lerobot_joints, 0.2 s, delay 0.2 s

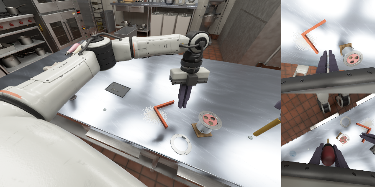R joints 121 39 -94 93 -65 104 -97, 442 -192 298, -1 -1 -100, 44 90 -1, 36. L joints 90 16 -86 72 -79 92 87, 499 32 118, -15 -14 -98, 52 -85 4, 7. Torso joints 285. Base. Head 30 45. Camera 141 40 496, 61 35 -71, 50 -87 0
{"right_j1.pos": 120.8, "right_j2.pos": 39.0, "right_j3.pos": -94.2, "right_j4.pos": 93.2, "right_j5.pos": -65.0, "right_j6.pos": 104.4, "right_j7.pos": -97.4, "right_grip.pos": 28, "left_j1.pos": 90.1, "left_j2.pos": 15.6, "left_j3.pos": -85.9, "left_j4.pos": 71.6, "left_j5.pos": -79.2, "left_j6.pos": 92.2, "left_j7.pos": 87.4, "left_grip.pos": 5, "t1.pos": 284.8, "forward.pos": 0.0, "left.pos": 0.0, "turn_left.pos": 0.0, "pan.pos": 30.0, "tilt.pos": 45.0}

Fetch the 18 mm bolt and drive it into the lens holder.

{"right_j1.pos": 118.5, "right_j2.pos": 24.5, "right_j3.pos": -93.4, "right_j4.pos": 83.0, "right_j5.pos": -65.5, "right_j6.pos": 101.6, "right_j7.pos": -92.7, "right_grip.pos": 20, "left_j1.pos": 89.2, "left_j2.pos": 28.0, "left_j3.pos": -86.4, "left_j4.pos": 78.5, "left_j5.pos": -81.1, "left_j6.pos": 94.6, "left_j7.pos": 68.2, "left_grip.pos": 6, "t1.pos": 285.2, "forward.pos": 0.0, "left.pos": 0.0, "turn_left.pos": 0.0, "pan.pos": 29.9, "tilt.pos": 45.0}
